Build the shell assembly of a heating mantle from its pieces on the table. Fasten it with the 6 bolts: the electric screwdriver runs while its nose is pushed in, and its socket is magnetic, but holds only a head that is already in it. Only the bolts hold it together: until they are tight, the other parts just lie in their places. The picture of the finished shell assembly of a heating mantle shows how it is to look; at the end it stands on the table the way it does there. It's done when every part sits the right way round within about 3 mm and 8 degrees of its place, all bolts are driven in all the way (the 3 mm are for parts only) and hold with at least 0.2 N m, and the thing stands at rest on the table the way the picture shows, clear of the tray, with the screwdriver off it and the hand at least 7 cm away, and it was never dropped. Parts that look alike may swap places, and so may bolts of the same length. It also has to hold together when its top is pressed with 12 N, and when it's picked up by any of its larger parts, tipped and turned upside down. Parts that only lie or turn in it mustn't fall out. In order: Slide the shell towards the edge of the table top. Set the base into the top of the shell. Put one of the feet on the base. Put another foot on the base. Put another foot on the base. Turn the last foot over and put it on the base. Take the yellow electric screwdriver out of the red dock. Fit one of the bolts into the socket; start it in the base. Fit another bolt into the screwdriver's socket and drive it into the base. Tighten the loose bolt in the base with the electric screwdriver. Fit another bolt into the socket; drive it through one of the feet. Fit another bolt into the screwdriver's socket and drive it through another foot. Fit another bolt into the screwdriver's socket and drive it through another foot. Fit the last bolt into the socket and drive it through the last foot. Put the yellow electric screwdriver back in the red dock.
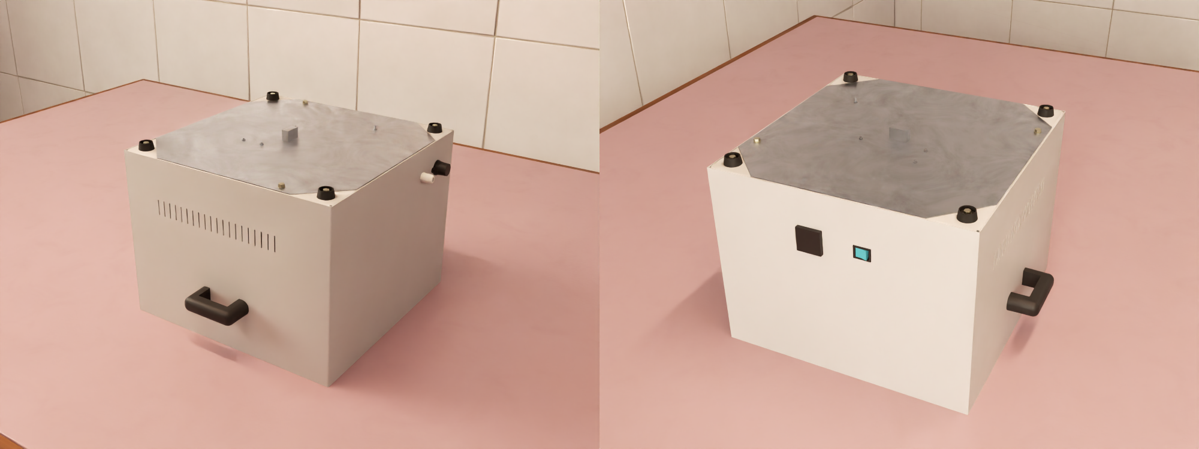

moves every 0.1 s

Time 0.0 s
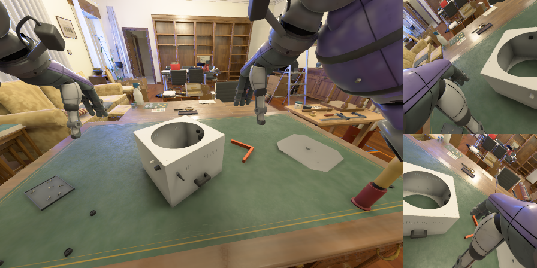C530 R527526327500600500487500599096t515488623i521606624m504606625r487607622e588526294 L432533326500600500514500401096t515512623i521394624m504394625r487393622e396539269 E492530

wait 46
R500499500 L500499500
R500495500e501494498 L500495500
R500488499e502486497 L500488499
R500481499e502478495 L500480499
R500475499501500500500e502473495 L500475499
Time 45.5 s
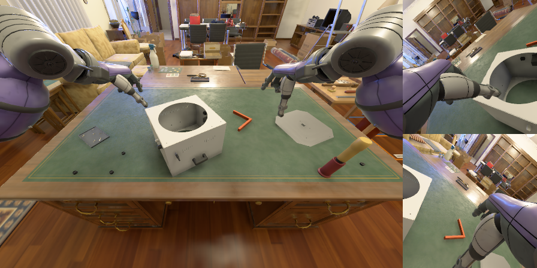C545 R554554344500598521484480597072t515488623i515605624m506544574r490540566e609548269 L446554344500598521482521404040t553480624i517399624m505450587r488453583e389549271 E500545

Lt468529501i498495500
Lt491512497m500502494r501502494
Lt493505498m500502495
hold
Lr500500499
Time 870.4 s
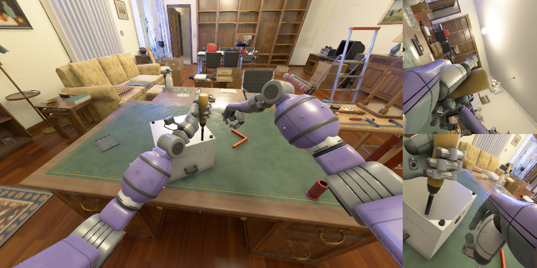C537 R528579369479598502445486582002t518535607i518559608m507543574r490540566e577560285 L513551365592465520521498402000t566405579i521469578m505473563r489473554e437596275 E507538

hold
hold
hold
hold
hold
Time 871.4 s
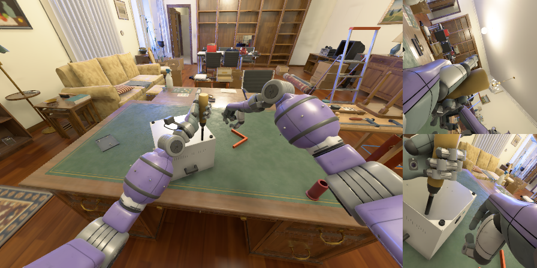C537 R528579369479598502445486582002t518535607i518559608m507543574r490540566e577560285 L513551365592465520520498402000t566405579i521469578m505473563r489473554e440598274 E507538

hold
hold
hold
hold
hold
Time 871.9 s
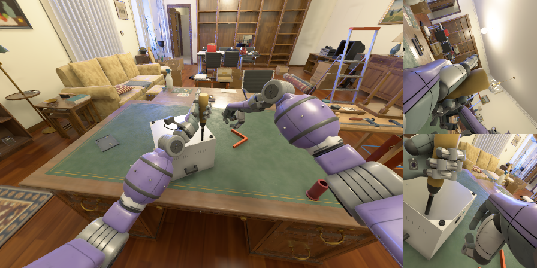C537 R528579369479598502445486582002t518535607i518559608m507543574r490540566e577560285 L513551365592465520520498402000t566405579i521469578m505473563r489473554e440598274 E507538

hold
hold
hold
hold
hold
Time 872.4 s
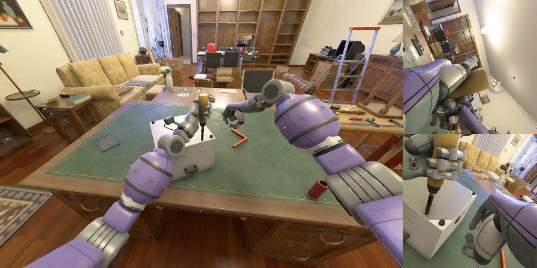C537 R528579369479598502445486582002t518535607i518559608m507543574r490540566e577560285 L513551365592465520520498402000t566405579i521469578m505473563r489473554e440598274 E507538

hold
hold
hold
hold
hold
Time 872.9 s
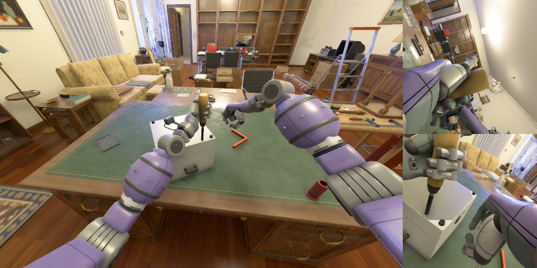C537 R528579369479598502445486582002t518535607i518559608m507543574r490540566e577560285 L513551365592465520520498402000t566405579i521469578m505473563r489473554e440598274 E507538

hold
hold
hold
hold
hold
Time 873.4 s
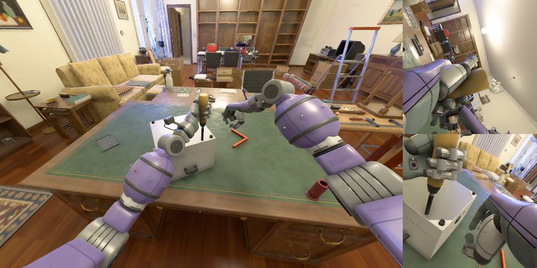C537 R528579369479598502445486582002t518535607i518559608m507543574r490540566e577560285 L513551365592465520520498402000t566405579i521469578m505473563r489473554e440598274 E507538

hold
hold
hold
hold
hold
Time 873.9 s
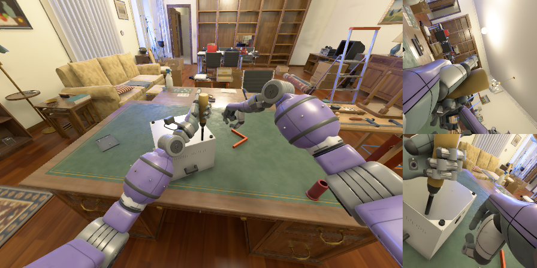C537 R528579369479598502445486582002t518535607i518559608m507543574r490540566e577560285 L513551365592465520520498402000t566405579i521469578m505473563r489473554e440598274 E507538

L500503500
L499501500
L499500500
L499499500
L498497500
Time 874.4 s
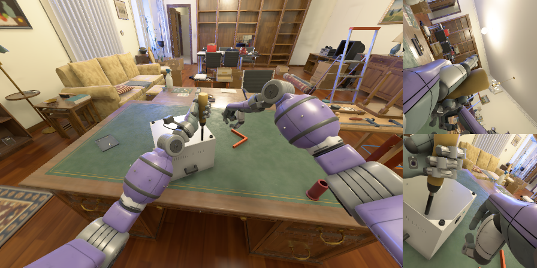C537 R528579369479598502445486582002t518535607i518559608m507543574r490540566e577560284 L513550365592465520520498402000t566405579i521469578m505473563r489473554e440598274 E507538

L499496500
L499494500
hold
L500496499
hold
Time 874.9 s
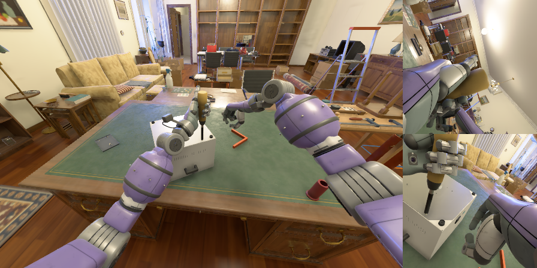C537 R528579369479598502445486582002t518535607i518559608m507543574r490540566e577560285 L512549365591464520520498402000t566404579i521469578m505473563r489473554e441598274 E507538

hold
hold
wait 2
L500499500
L500494500
L501488500
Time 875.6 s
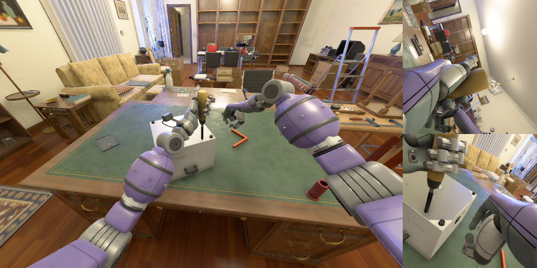C537 R528579369479598502445486582002t518535607i518559608m507543574r490540566e577560284 L512547365591464520521497402000t566404579i521469578m505473563r489473554e442598273 E507538

L501482500
L500479500
L500479500
L500483500
L500490499
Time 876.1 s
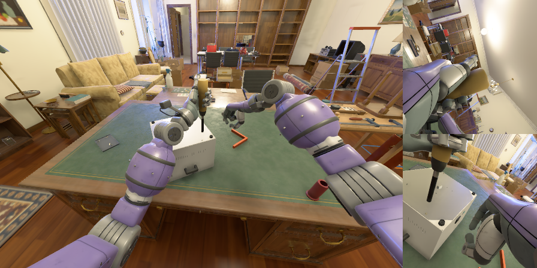C537 R528579369479598502445486582002t518535607i518559608m507543574r490540566e577560284 L513538365591464520520497402000t566404579i521469578m505473563r489473554e447597276 E507538

hold
L500498500
hold
hold
hold
L500500500
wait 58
B501502500
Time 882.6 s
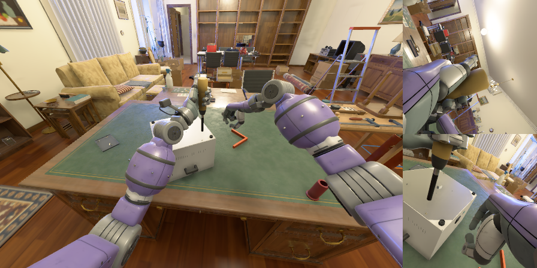C537 R528579369479598502445486582002t518535607i518559608m507543574r490540566e577560284 L512538365591464520521497402000t566404579i521469578m505473563r489473554e448597276 E507538

B504507500
B507512500
B510517500
B513522500
B516527500
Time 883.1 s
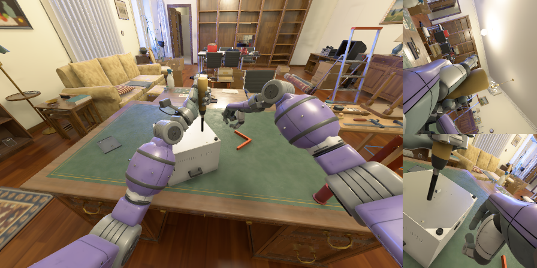C537 R528579369479598502445486582002t518535607i518559608m507543574r490540566e577560285 L512538365591464520521497402000t566404579i521469578m505473563r489473554e447597276 E507538

B518530500
B519533500
B520535500
B521537500
B522538500
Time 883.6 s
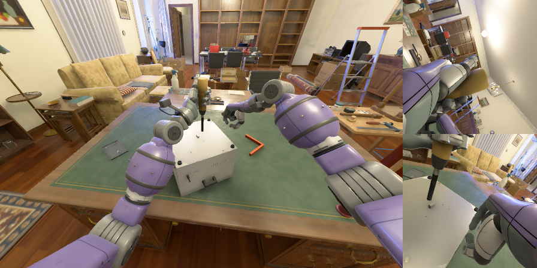C537 R528579369479598502445486582002t518535607i518559608m507543574r490540566e577560284 L512538365591464520521497402000t566404579i521469578m505473563r489473554e448597276 E507538

B522538500
B522537500
B521535501
B519533501
B517530500
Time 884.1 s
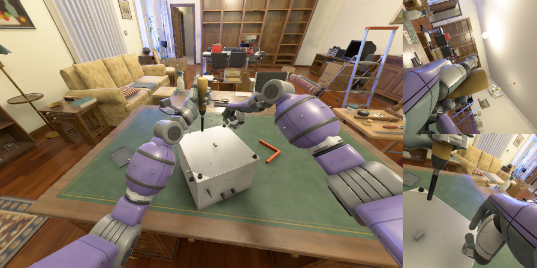C537 R528579369479598502445486582002t518535607i518559608m507543574r490540566e577560284 L512538365591464520521497402000t566404579i521469578m505473563r489473554e448597276 E507538

B515526500
B513522500
B511518500
B508513500
B505508500
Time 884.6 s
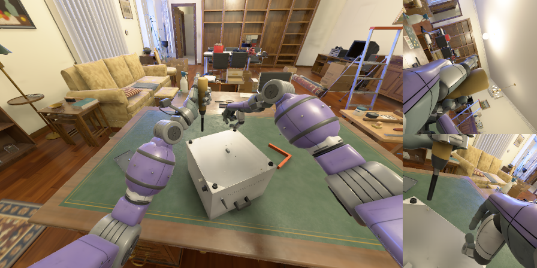C537 R528579369479598502445487582002t518535607i518559608m507543574r490540566e577560284 L512538365591464520521497402000t566404579i521469578m505473563r489473554e448597276 E507538

hold
hold
hold
hold
hold
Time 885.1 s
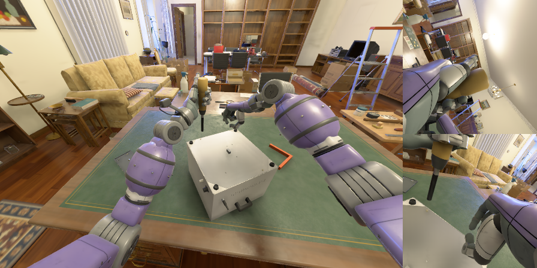C537 R528579369479598502445486582002t518535607i518559608m507543574r490540566e577560284 L512538365591464520521497402000t566404579i521469578m505473563r489473554e448597276 E507538

hold
hold
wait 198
L499502501
L498508502
L498513501501500501500
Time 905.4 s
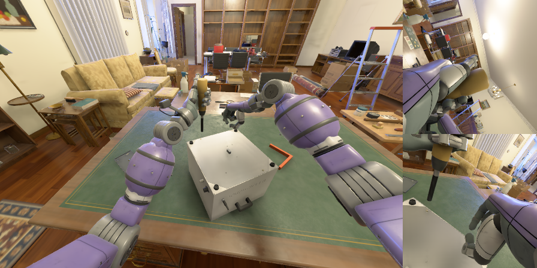C537 R528579369479598502445486582002t518535607i518559608m507543574r490540566e577560284 L512539366591464520521497402000t566404579i521469578m505473563r489473554e447597276 E507538

L497515501
L497515501501500501500
L497514501501500501500
L499511500
L499507500
